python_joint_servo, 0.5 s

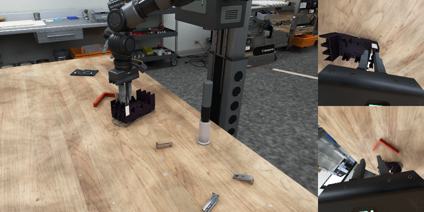R joints 75 45 -95 123 -37 -39 51, 532 -139 188, 55 44 -71, -81 9 -57, 34. L joints 95 23 -124 79 -59 10 79, 589 252 116, 0 0 -100, 93 37 0, 18. Torso joints 775. Base. Camera 889 1140 540, -40 -80 -44, -89 45 -1
right.servo_j([1.314, 0.791, -1.654, 2.146, -0.654, -0.675, 0.895])
right.gripper.move(0.034)
left.servo_j([1.650, 0.404, -2.156, 1.384, -1.037, 0.171, 1.385])
left.gripper.move(0.018)
torso.move(0.775)
base.move(0.000, 0.000, 0.000)

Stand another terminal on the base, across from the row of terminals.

left.servo_j([1.689, 0.417, -2.140, 1.414, -1.071, 0.185, 1.395])
